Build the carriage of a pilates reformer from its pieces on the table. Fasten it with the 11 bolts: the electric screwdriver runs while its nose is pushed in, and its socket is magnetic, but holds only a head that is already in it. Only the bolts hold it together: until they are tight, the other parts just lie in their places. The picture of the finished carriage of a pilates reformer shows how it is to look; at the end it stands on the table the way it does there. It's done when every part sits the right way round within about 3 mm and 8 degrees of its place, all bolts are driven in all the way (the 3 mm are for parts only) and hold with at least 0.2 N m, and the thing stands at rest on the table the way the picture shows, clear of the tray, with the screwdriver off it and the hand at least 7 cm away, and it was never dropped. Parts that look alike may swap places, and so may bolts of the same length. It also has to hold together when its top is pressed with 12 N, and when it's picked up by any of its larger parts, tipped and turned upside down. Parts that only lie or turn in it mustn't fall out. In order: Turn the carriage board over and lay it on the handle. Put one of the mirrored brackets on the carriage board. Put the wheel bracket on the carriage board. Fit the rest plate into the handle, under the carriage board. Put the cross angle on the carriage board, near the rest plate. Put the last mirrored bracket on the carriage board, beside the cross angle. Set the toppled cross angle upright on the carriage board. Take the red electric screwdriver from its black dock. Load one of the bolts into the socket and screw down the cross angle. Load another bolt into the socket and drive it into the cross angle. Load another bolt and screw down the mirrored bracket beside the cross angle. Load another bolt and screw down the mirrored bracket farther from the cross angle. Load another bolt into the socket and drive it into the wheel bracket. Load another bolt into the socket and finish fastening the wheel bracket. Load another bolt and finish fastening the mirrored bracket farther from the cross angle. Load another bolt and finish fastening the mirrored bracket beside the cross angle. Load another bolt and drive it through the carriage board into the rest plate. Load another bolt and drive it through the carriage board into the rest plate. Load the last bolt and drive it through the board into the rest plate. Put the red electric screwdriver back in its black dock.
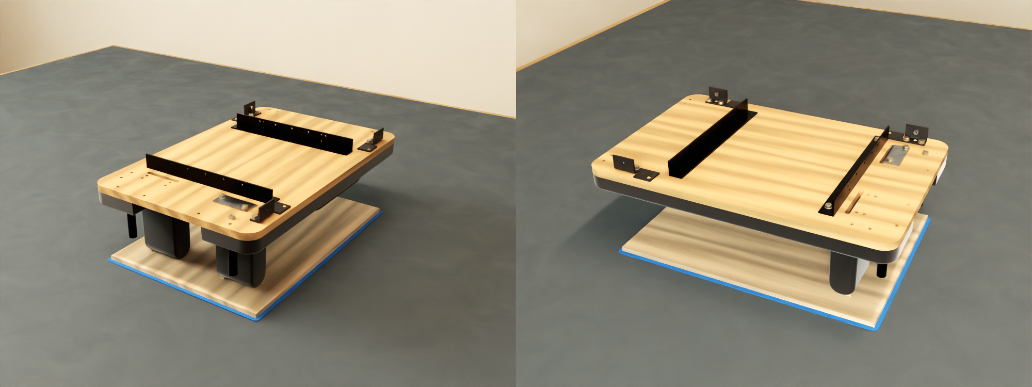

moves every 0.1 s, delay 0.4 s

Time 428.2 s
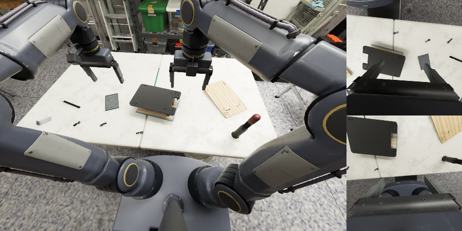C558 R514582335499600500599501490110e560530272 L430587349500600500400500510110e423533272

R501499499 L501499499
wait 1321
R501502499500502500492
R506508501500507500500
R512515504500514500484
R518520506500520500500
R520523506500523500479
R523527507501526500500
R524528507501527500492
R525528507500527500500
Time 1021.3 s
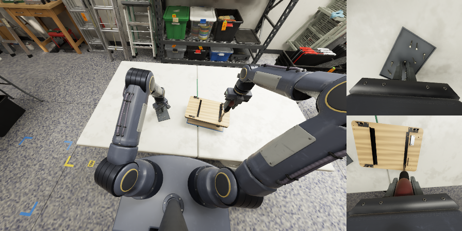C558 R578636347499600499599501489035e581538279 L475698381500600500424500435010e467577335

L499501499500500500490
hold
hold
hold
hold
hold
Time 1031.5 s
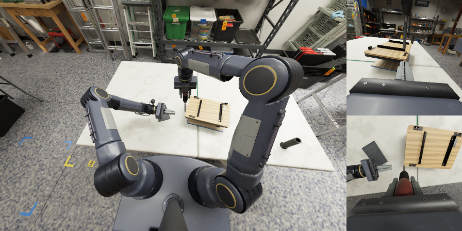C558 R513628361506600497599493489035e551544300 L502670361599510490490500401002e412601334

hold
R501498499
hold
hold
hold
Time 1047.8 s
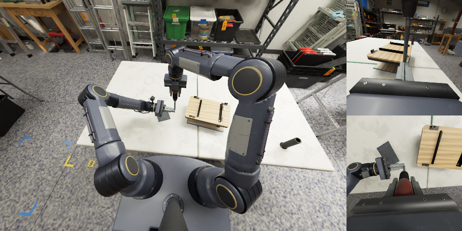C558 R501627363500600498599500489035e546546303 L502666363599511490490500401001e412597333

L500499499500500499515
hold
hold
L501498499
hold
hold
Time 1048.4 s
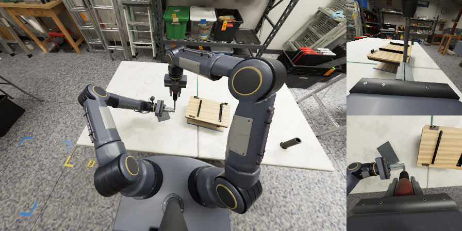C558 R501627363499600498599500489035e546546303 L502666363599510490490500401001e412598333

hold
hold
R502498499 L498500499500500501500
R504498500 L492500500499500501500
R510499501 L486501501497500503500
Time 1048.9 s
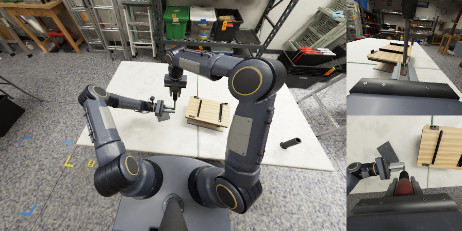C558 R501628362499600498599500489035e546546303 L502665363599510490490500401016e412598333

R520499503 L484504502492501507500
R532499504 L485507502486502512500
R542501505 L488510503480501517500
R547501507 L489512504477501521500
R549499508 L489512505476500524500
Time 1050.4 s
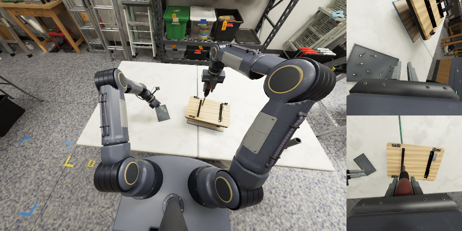C558 R552628372499600498599501489035e568546300 L484680370564571471538438431016e439579336

R543500508 L486513510504479526494
R538504506 L486512511507478525500
R529509505 L486511511509480522500
R517509504 L487508509509483517500
R507507503 L490505506507487512500
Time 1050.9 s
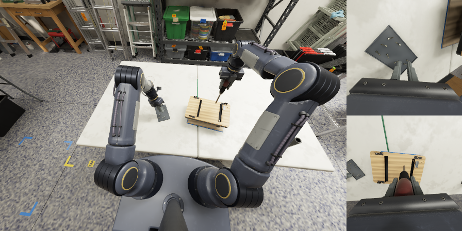C558 R578628378499600499599501490035e576550302 L476688375529594482583466456016e459574334

R501502501 L495502502504494506500
R499499499501500500500
L499500499
R499498499 L499500499500500500500
hold
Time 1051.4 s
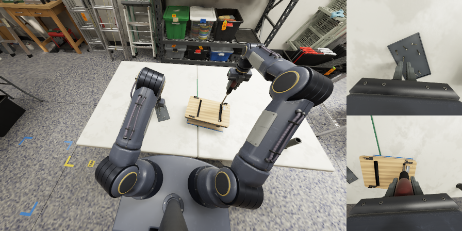C558 R589633381499600499599501490035e580556305 L469692380501600499598499482010e478574330

hold
L500499499
hold
hold
hold
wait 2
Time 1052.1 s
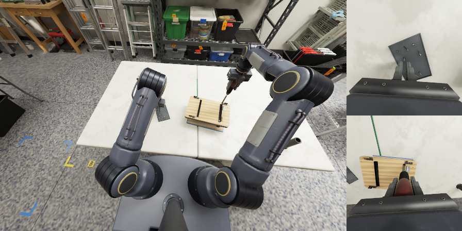C558 R589633381499600499599501490035e581556305 L469692380500600500598500483010e479574329

hold
hold
hold
hold
hold
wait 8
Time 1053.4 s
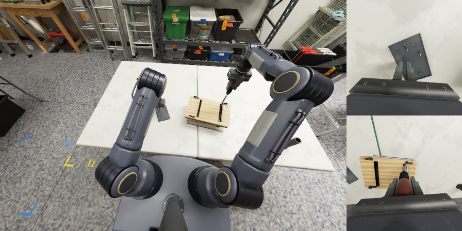C558 R589633381499600499599501490035e581556305 L469692380500600500598500482010e479574329

hold
hold
hold
hold
hold
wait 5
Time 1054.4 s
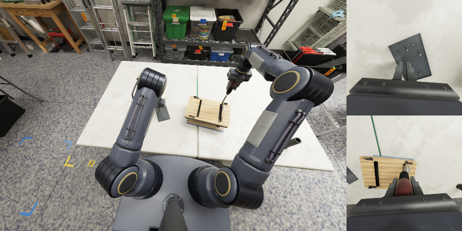C558 R589633381499600499599501490035e581556305 L469692380500600500598500482010e479574329

hold
hold
hold
hold
hold
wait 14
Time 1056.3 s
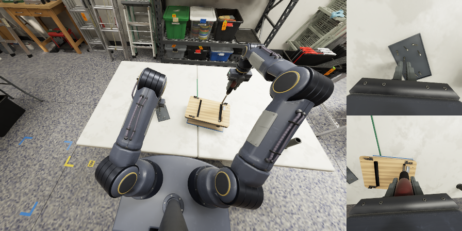C558 R589633381499600499599501490035e581556305 L469692380500600500598500482010e479574329

hold
hold
hold
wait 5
R498500497 L499504499
R498501496 L499509499
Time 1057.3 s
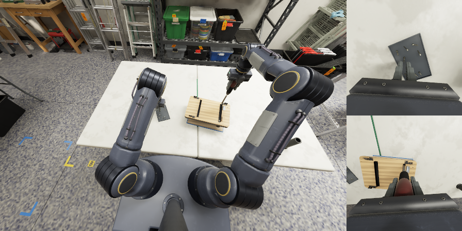C558 R589633381499600499599501490035e581556305 L469692380500600500598500482010e479574329

R498502497 L499511499
R499502499 L500511500500501500500
R498502499 L500509500
R498501499 L499506499
R499500500
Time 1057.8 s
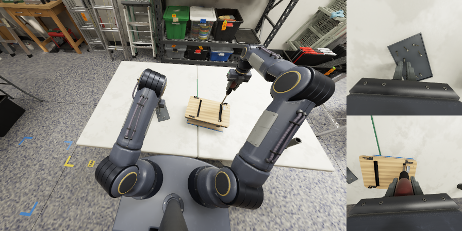C558 R588634380499600499599501490035e581555304 L469695380500600500598500482010e479576330

R499500500
R499500499
R498500499 L500501499
R499500499
hold
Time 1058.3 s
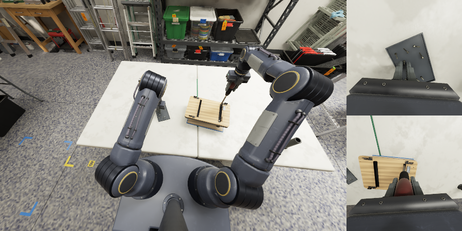C558 R588636380499600499599501489035e581556305 L469698380500600500598500481010e479579332

R500500499
L500500499500500500490
hold
hold
hold
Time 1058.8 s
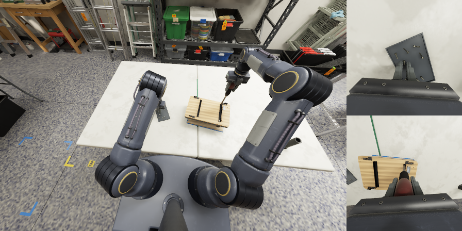C558 R588636380499600499599501489035e581556305 L469698381500600500598500482010e479579332

hold
L499501499
hold
hold
hold
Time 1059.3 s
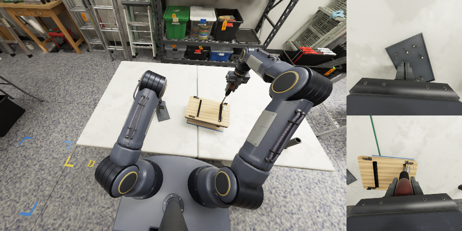C558 R588637380499600499599501490035e581556305 L470698380500600500598500482002e479579331

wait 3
R499499499
R499502499
R499504499
R499504499
R499504499
R499504499
hold
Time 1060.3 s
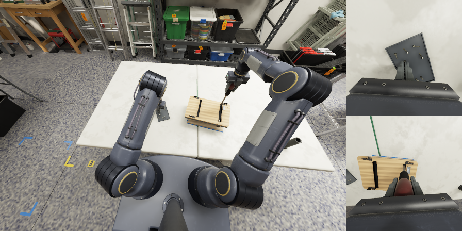C558 R588638380499600499599501490035e581556305 L470698381500600500598500482002e479579332

hold
hold
R499503499
hold
R499504499
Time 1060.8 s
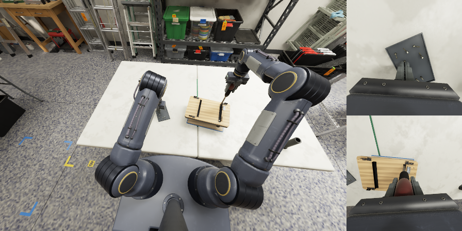C558 R588638381499600499599501489035e581557306 L470698381500600500598500482002e479579332

hold
hold
hold
R499504498
hold
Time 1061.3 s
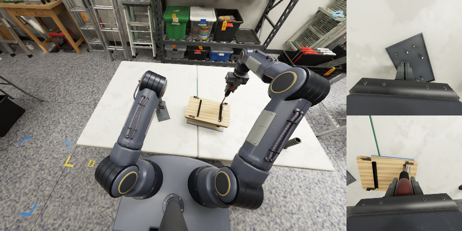C558 R588639381499600499599500490035e581557306 L470698381500600500598500482002e479579332

hold
hold
R500504499
hold
hold
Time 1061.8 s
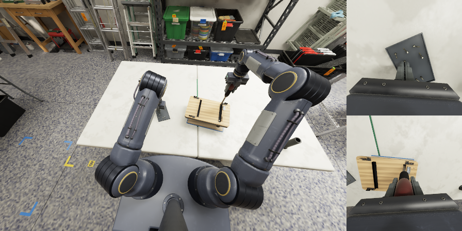C558 R588639381499600499599500490035e581557306 L470698381500600500598500482002e479579332

hold
R499504499
hold
hold
hold
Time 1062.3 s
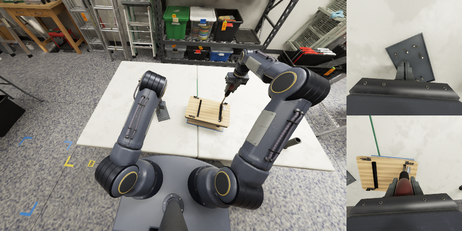C558 R588639381499600499599501490035e581557306 L470698381500600500598500482002e479579332

hold
Re496500502
L499499498
L501493498499501499500
L503485497498504496500
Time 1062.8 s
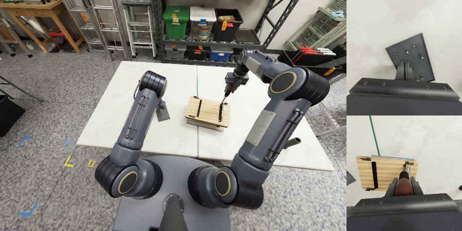C558 R588639381499600499599501490035e581557306 L470698381500600500598500482002e479579332

R499504498 L507480494495509491500
L510479491492514486500
L513482489491519480500
L515484487492522476500
L516485486495522472500
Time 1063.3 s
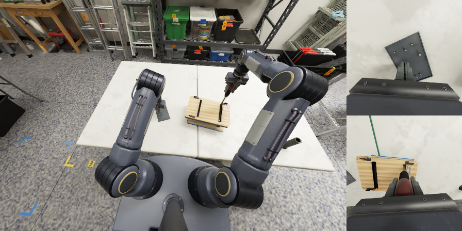C558 R588639381499600499599501490035e580557307 L471695380504600498597496478002e478577331

R500504499 L516485487498521470500
L515484487503520468500
L515484488507519468500
L515483489510516468500
L515483491513514468500
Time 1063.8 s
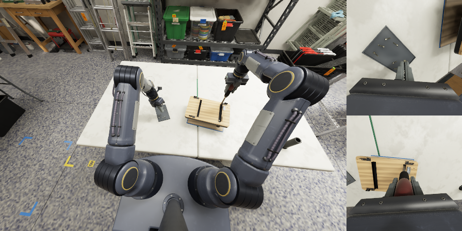C558 R588639380500600499599500490035e580556306 L479686373538590478573456448002e458573334

R499504499 L514483492517511469500
L515484492520509469500
L516485492523506470500
L517488491525504472500
R500504498 L520492489526502474500
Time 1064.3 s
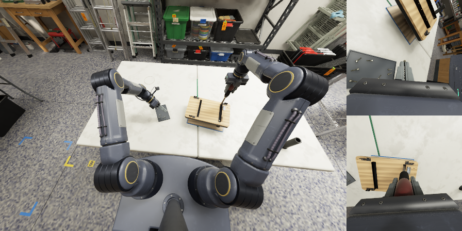C558 R588640381499600499599500490035e580557307 L487677368574561473521440423002e435579336

L523495488525500477500
L522497488522499481500
R500504499 L518499490518499485500
L510499494510499492500
hold
